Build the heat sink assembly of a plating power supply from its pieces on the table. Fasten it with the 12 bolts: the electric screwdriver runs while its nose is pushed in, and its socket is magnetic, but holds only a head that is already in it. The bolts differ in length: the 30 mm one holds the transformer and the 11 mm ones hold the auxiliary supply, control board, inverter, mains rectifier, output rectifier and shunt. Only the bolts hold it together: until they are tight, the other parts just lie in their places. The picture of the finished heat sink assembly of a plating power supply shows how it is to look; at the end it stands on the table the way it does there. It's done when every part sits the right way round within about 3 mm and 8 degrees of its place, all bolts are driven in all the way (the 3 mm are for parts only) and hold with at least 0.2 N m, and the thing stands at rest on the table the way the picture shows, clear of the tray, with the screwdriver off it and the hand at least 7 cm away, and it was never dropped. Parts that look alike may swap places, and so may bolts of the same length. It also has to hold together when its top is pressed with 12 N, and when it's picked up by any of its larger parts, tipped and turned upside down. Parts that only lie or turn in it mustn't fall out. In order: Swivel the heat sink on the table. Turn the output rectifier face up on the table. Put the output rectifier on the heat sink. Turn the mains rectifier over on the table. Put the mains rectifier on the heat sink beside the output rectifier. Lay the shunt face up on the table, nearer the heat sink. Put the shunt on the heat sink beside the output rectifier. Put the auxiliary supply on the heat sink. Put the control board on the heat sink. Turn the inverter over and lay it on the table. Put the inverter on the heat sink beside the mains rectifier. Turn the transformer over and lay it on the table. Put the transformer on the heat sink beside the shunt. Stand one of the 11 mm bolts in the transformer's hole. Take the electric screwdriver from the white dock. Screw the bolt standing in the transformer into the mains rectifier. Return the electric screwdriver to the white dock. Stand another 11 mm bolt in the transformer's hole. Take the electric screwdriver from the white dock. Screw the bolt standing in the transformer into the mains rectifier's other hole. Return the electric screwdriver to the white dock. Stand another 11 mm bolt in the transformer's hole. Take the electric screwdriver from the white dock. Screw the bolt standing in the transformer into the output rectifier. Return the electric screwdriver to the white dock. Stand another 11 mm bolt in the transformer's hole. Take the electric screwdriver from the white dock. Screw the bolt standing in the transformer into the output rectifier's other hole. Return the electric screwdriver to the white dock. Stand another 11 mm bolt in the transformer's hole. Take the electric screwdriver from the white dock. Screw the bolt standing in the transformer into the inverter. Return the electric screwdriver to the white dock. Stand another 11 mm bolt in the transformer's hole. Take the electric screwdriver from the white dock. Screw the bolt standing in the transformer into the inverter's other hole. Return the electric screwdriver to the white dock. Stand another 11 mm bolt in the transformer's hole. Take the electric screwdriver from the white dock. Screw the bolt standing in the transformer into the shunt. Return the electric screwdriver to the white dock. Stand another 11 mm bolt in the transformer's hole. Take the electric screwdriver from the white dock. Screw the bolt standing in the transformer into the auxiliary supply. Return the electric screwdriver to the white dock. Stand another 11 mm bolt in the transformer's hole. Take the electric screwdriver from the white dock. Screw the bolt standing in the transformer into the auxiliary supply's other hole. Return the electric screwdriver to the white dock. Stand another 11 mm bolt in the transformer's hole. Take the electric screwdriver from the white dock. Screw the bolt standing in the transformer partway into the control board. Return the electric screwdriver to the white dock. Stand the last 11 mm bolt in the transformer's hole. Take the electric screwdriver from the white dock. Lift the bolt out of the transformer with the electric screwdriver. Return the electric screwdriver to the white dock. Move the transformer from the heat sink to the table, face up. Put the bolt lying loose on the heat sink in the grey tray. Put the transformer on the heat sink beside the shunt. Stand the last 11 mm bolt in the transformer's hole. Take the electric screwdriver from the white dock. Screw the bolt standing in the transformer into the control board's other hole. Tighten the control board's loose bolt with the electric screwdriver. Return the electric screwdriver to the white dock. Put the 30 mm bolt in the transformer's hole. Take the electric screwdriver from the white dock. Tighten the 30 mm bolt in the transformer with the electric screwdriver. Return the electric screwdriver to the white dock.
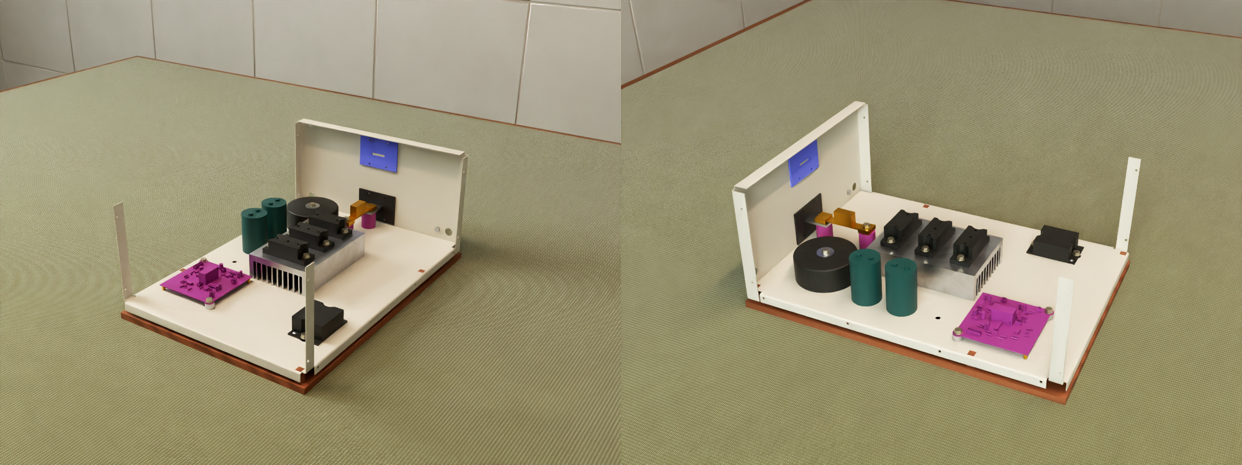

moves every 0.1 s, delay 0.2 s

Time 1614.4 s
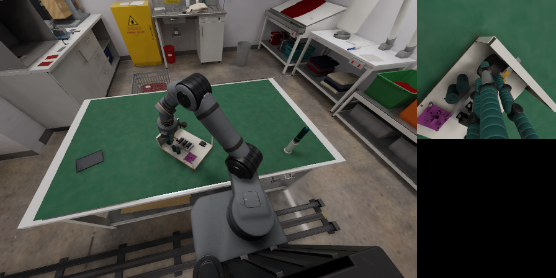C553 R441673381481597513421476556027e491563345

R508487495
R508485495
R507484495
R506485496
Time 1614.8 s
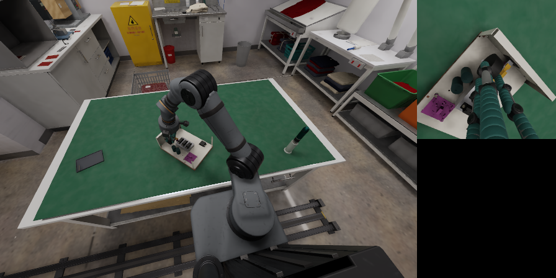C553 R444668379480597513421476556027e495559342

R505489497
R503494498
R501497499
hold
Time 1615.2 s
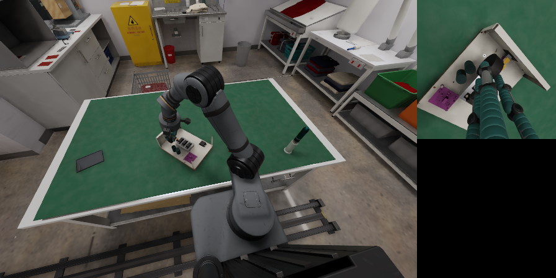C553 R447662378480597513421476556027e499555339

hold
hold
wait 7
R500500500500501500500
R501499499499505501500
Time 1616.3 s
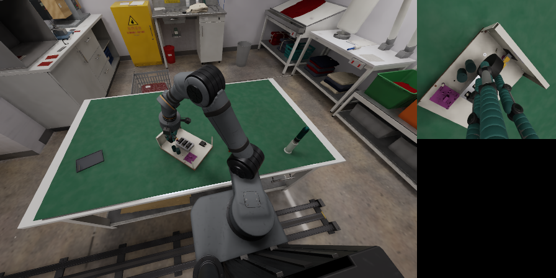C553 R447662377481597513421477556027e499554339

R502499498498512502500
R504498497496520503500
R505497496494527504500
R505497495493532504500
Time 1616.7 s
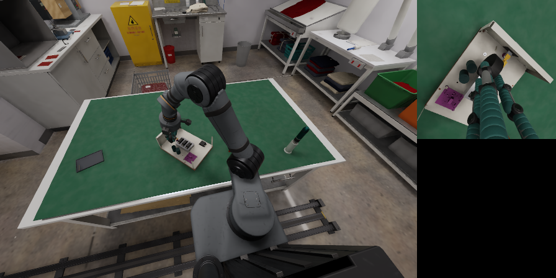C553 R448661377480597513430477567027e500554339

R506498494493535505500
R506497494493536505500
R506497494492536505500
R506496495492536505500
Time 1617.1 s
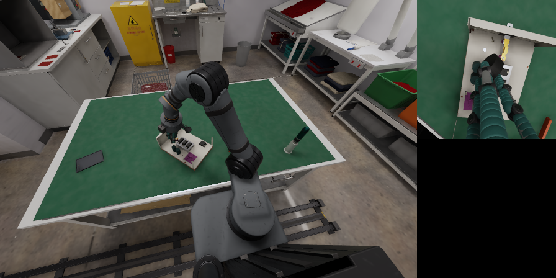C553 R450660375480597513466480592027e501552337

R506497495493536505500e506497496
R506497494493536505500
R506497493492537505500
R505497494492537505500
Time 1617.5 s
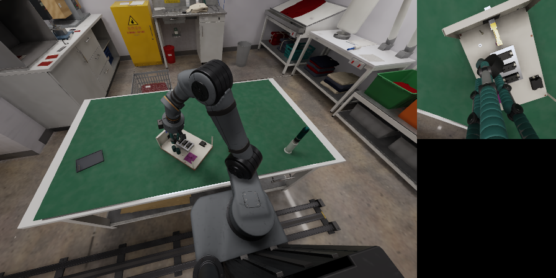C553 R453659372480597514527492596027e504549335

R505498495493536505500
R506498495493536505500
R506497494493535505500
R506497495493532504500
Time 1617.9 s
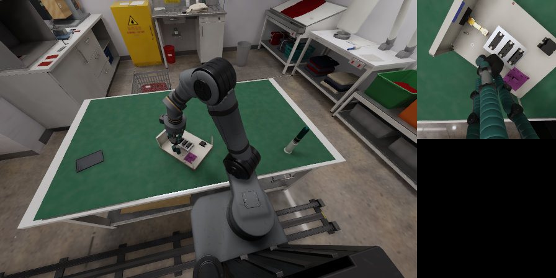C553 R456658370480597514574506567027e505547333

R505498496495526503500
R503499497496518502500
R501499498498510502500
R501499499499504501500
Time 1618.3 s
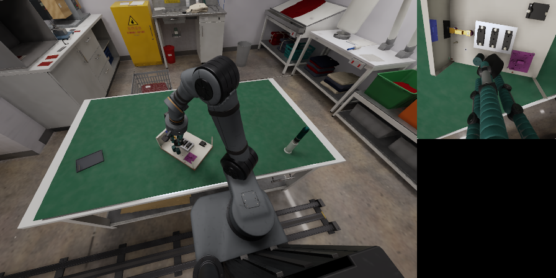C553 R458657367481597513595515528027e506545330

R501500500
hold
hold
hold
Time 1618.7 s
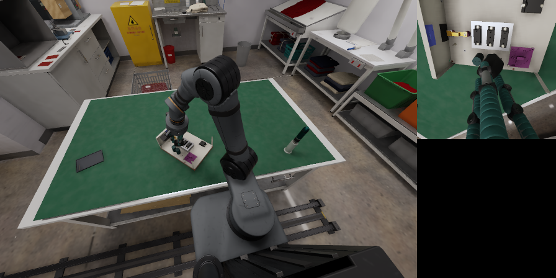C553 R458657367480597513596517521027e507545330

B500504500
B500512500
B500523500
B501532500
B501541500
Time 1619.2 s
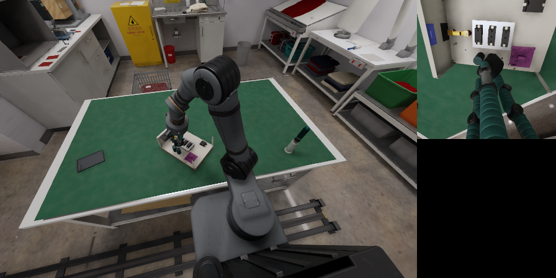C553 R458656367480597513596517521027e506545330

B501548500
B501554500
B501559500
B502564500
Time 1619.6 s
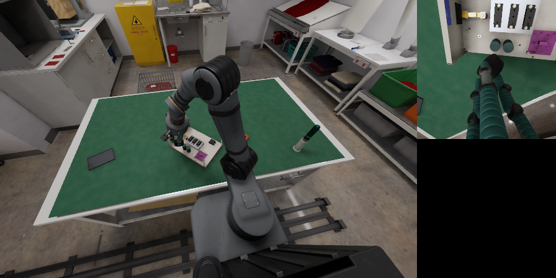C553 R458656367480597513596517522027e506545330

B501566500
R499500500 B501568500
B502568500
B502566500
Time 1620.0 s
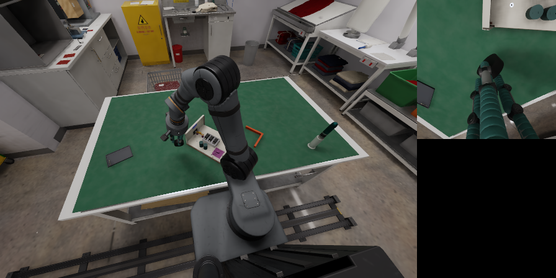C553 R458657367480597513596517522027e507545330

B501563500
B501559500
B501554500
B501548500
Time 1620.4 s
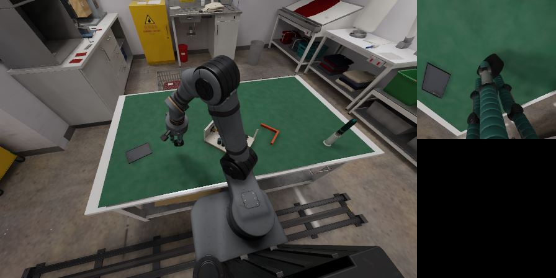C553 R458657367481597513596516522027e507545330

B501540500
B501532500
B501523500
B500513500
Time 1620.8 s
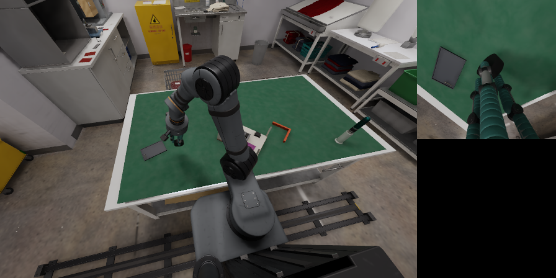C553 R458657367481597513596516522027e507545330

hold
hold
hold
hold
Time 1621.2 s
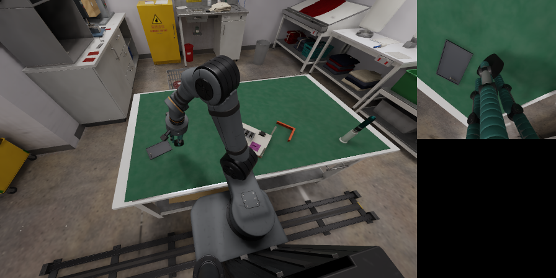C553 R458657367481597513596516522027e507545330

hold
hold
hold
hold
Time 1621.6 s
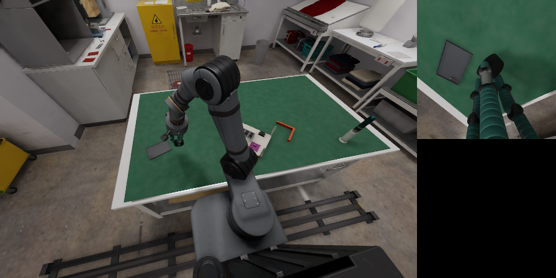C553 R458656367480597513596517522027e507545330

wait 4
R500502500499500499500
R501508500498500497500
R501516499497500495500
R501525498495500492500
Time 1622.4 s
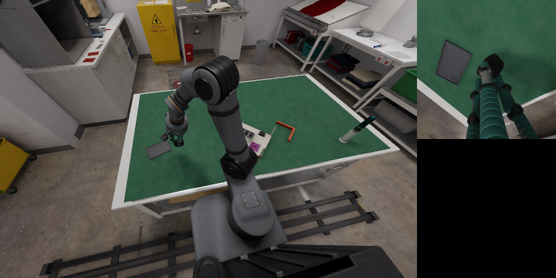C553 R458657367482598512596516521027e506545330

R502531498493500490500
R501533499494500490500
R501529499496500493500
R501521499498500496500
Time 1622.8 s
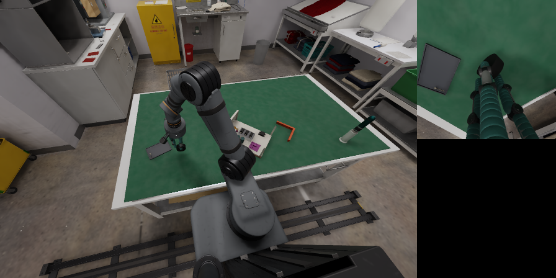C553 R459669366494600503598505520027e496551337

R501513499499500498500
R500507499
R500503500
hold
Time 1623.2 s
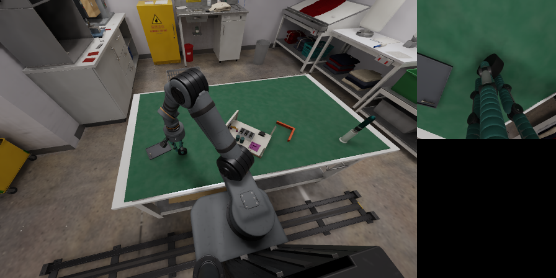C553 R459677366501600499598499520027e488558342

hold
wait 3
R500500500
R500501500
R500503500
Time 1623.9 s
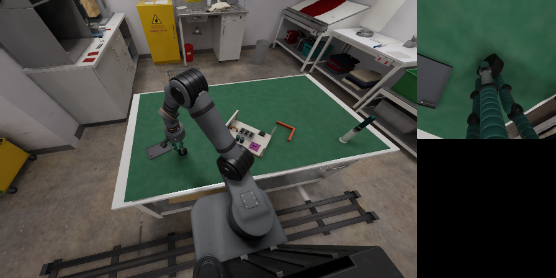C553 R459678366500600500598500520027e488558342

R500503499
R500503499
R500500500
hold
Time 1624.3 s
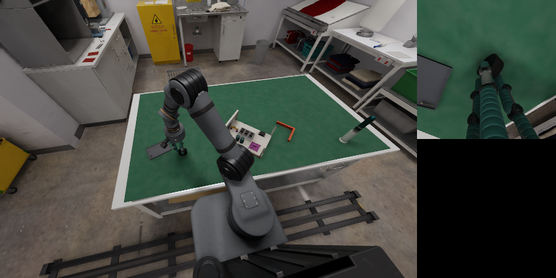C553 R459679366500600500598500520027e487559343

hold
hold
hold
hold
hold
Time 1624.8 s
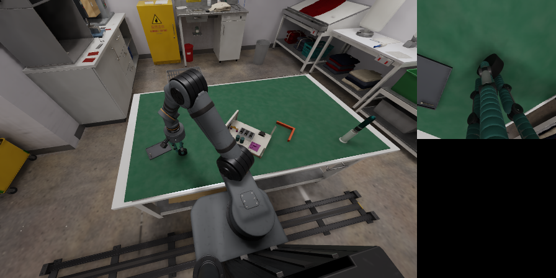C553 R459679366500600500598500521027e487559343

R500500500500500500515
hold
hold
hold
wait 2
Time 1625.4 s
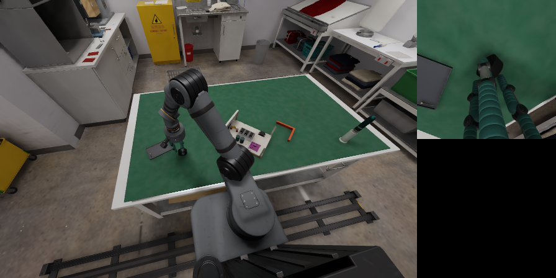C553 R459679366500600500598500520043e487559343

hold
hold
R500499499
R500496499
